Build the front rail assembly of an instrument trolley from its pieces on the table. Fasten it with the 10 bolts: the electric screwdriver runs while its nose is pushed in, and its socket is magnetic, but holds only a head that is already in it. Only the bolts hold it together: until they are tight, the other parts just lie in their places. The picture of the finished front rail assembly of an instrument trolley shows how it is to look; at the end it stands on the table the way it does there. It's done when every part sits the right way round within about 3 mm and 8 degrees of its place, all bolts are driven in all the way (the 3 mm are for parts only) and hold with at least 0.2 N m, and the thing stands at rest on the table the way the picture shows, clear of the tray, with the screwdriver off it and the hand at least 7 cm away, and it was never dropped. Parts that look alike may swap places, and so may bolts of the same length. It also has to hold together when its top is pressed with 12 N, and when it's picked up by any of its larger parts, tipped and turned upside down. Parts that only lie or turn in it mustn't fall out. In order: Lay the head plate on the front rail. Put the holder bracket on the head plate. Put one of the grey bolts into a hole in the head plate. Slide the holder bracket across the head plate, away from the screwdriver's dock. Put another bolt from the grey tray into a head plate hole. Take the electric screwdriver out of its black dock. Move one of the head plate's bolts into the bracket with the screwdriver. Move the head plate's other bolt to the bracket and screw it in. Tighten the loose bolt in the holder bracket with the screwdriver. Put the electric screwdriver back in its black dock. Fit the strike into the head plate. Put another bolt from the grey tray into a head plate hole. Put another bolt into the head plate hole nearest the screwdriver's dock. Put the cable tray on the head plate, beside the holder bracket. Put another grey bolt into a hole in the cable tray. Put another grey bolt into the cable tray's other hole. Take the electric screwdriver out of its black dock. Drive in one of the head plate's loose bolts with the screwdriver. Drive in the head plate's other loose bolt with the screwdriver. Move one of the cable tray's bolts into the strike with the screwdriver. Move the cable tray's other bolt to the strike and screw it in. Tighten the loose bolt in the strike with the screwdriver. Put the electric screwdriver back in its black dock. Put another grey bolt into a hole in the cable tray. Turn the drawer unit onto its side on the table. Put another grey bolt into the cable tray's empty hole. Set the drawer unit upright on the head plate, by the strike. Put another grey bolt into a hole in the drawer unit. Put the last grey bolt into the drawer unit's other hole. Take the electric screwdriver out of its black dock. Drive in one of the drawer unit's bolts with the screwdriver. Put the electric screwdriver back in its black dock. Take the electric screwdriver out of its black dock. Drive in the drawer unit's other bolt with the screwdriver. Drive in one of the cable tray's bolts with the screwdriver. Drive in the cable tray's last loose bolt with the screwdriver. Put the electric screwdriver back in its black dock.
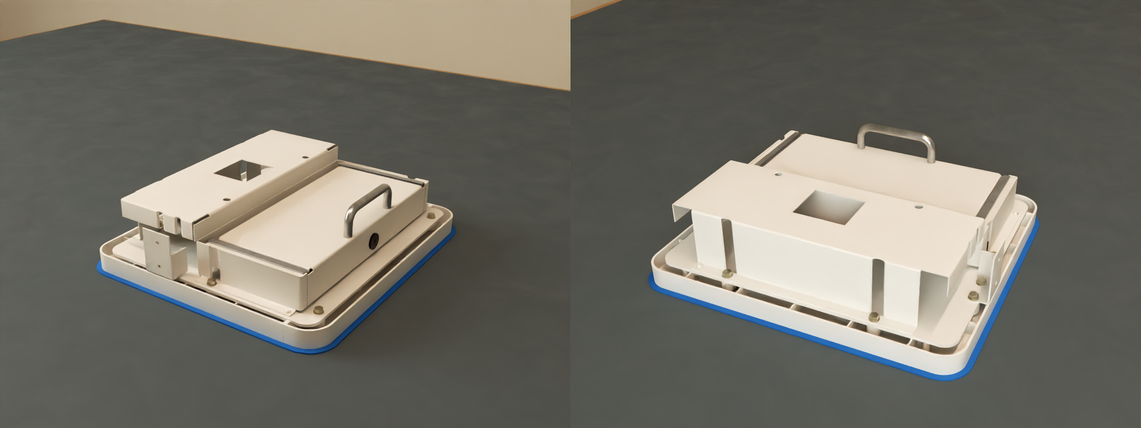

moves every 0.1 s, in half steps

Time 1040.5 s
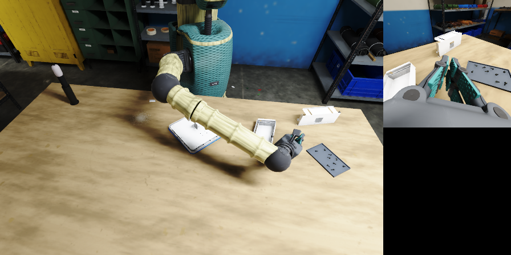C547 R611666388562531572565530430006e479623413

R402484543523476515500
R402490541517478517500
R404494542511476517500
R406490544503474516500
R404486544495476518500
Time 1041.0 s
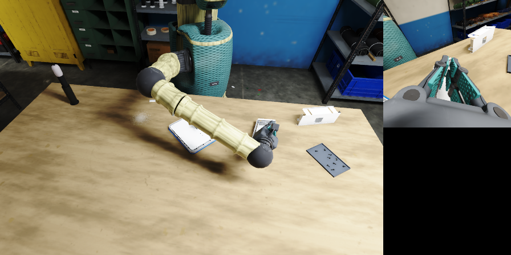C547 R585663399542531585571547447006e465618415

R406484546485476517500
R408484544479474515500
R416488542475476513500
R424492542469478511500
R432498541465482510500
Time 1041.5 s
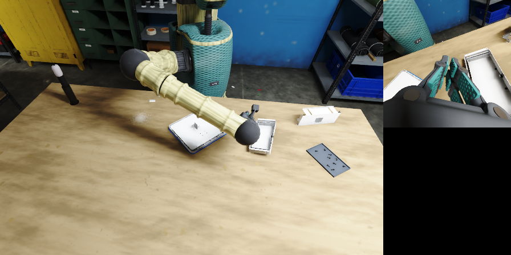C547 R562660410521554582576544451006e451604424

R438500539466484508500
R442500537466488508500
R444502537464490508500
R450502540462492508500
R454502542462494508500
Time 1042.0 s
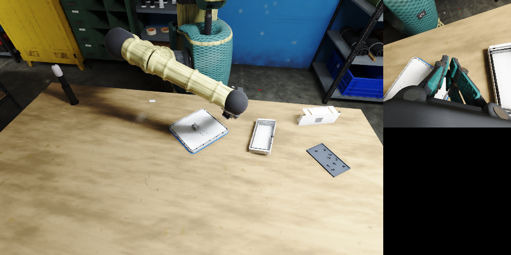C547 R547661421510579560578532445006e437590437

R456504544464498508500
R456504546464500508500
R458506544464502508500
R460506544463506510500
R462508546465508510500
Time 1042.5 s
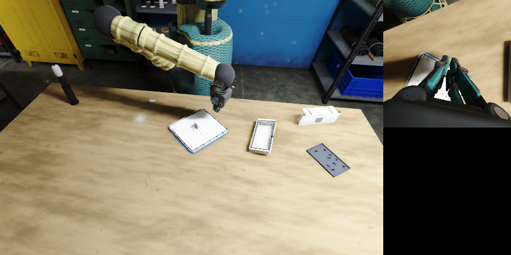C547 R535663433504595530574517435006e425578455

R464512546467508512500
R466516550467510514500e481462559
R466516552467512514500e474484541
R464516552469516515500e471500525
R466516550471516515500e475506513
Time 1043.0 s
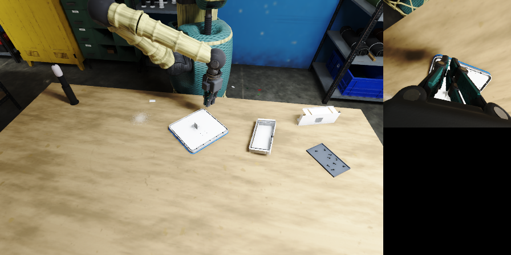C547 R525668447494600500564504423006e418571469

R474526541479512511500e486514491
R487540525490508508500e495524470
R496542510496504504500e506522466
R502534502
R502520500
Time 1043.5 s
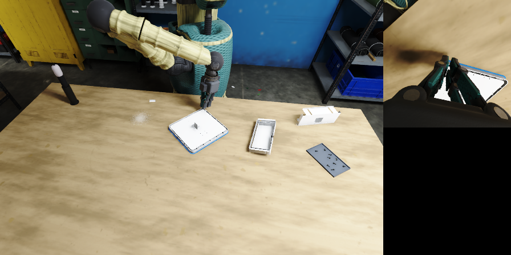C547 R522677451489599492560500420006e417575464

hold
hold
hold
hold
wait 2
R502500500
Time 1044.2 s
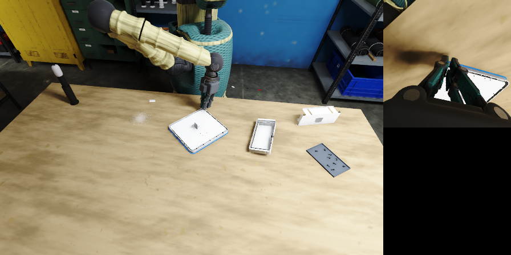C547 R522677451489599492560500420006e417575464

hold
hold
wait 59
R498504498
R494508496
R494508498
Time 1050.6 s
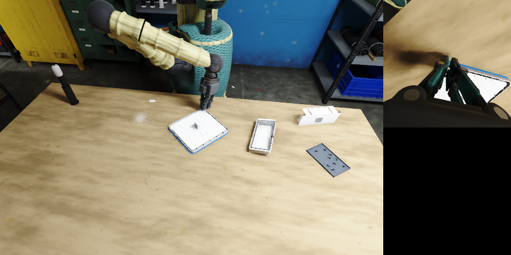C547 R522679450489599492560500420006e417575463

R498508500
R500506500
R500504500
hold
R500500500
R500500498
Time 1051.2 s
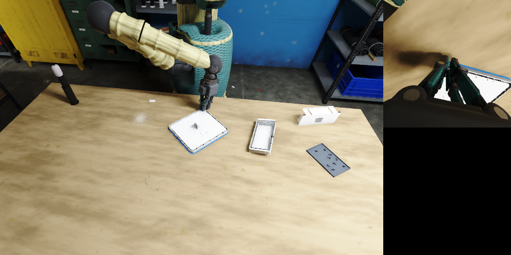C547 R521680450489599492560500420006e417576463

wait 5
R500502500
hold
hold
R500504500
hold
hold
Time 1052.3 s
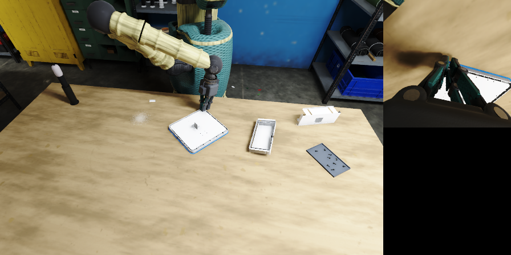C547 R521680450489599492560500420006e417576463

hold
R500500500
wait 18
R500500500500500500514
R500500500500500500504
hold
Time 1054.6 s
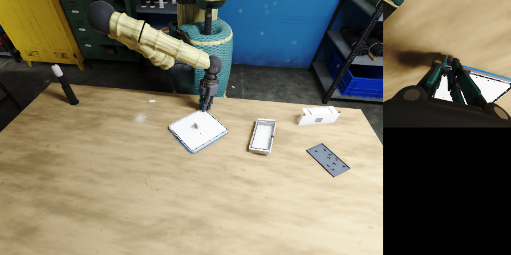C547 R521680450489599492560500420012e417576463

R500500500
hold
hold
hold
hold
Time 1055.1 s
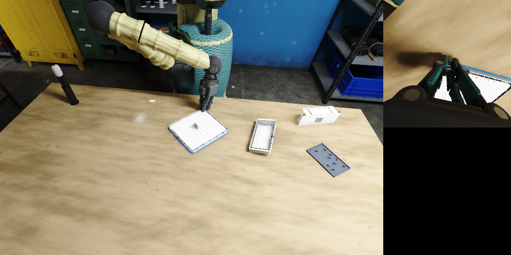C547 R521680450489599492560500420010e417576463

hold
hold
hold
hold
hold
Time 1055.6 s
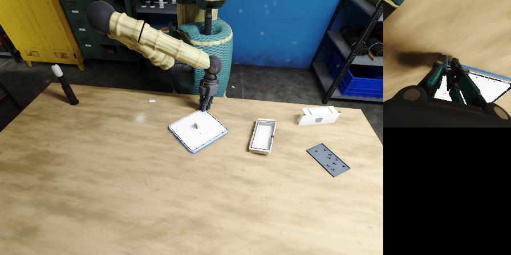C547 R521680450489599492560500420010e417576463

hold
hold
hold
hold
hold
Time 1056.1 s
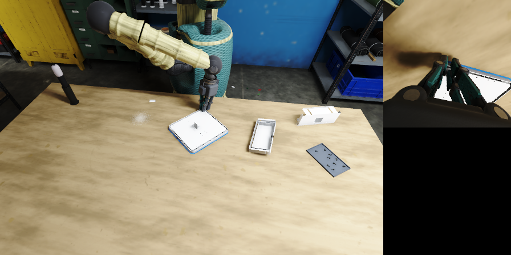C547 R521680450489599492560500420010e417576463

hold
hold
hold
hold
hold
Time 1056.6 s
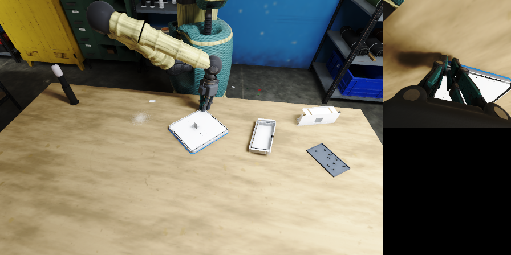C547 R521680450489599492560500420010e417576463

hold
hold
hold
hold
hold
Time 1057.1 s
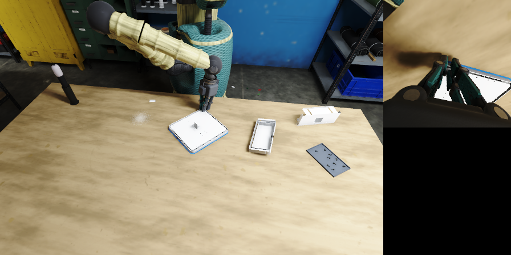C547 R521680450489599492560500420010e417576463

hold
hold
hold
hold
hold
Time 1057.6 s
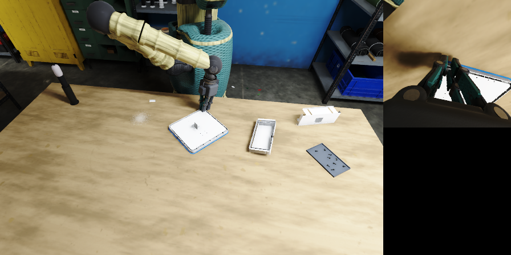C547 R521680450489599492560500420010e417576463

hold
hold
hold
hold
hold
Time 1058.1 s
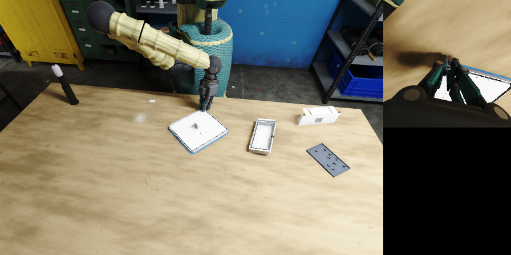C547 R521680450489599492560500420010e417576463

hold
hold
hold
hold
hold
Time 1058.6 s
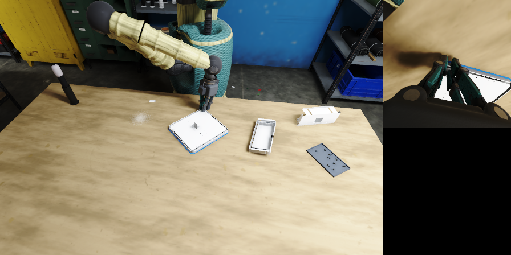C547 R521680450489599492560500420010e417576463

hold
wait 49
R502494500
R502484500
R504468502
R506454504e491494514
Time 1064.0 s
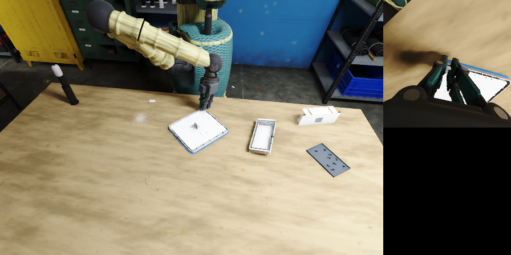C547 R521677450489599492560500420010e416575464

R506454498500508500500e486506503
R501466486500522498500e480522491
R497480478500532496500e482520489
R497490476500534496505
R497494476500534496500
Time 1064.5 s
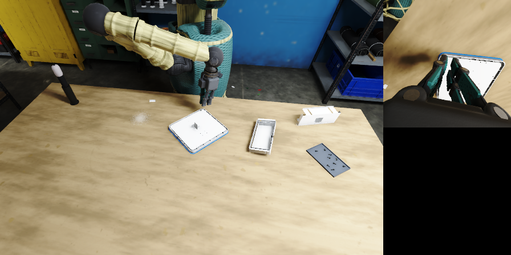C547 R522668447490599494542499409014e412578464

R495496476500536496500
R493498474498536496500
R495500474498534496500e496500504
R497500472498534496500
R493502472500536496503
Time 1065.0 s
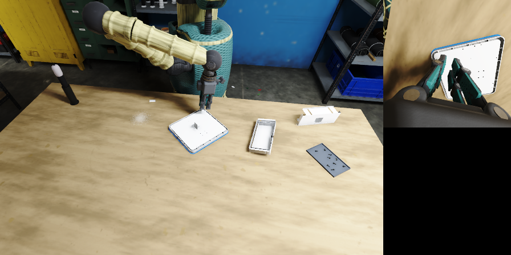C547 R520668439493600496510497401015e411577466

R491502474500536498500
R491500474498536498496e490512498
R491498472498534496500
R491498472500534496500e490508500
R491494472500536496500
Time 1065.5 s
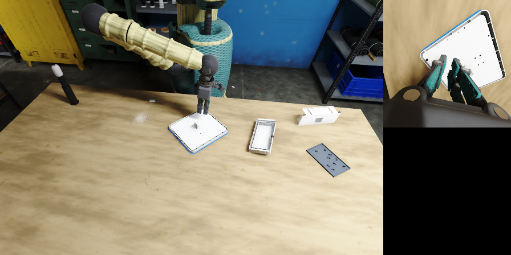C547 R518668431495600499476497403014e409579466

R491494470500536498500
R490494467500536498500
R492492466498534498505e500496504
R490492467498534498500
R488494465498536498500
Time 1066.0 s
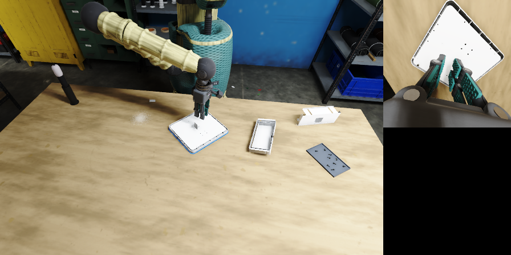C547 R515666422497600500445498416019e409578468

R488494465498536498497
R488494467500534498500
R489498471500532496500e498500504
R489506475498528498500
R493516484498518500500
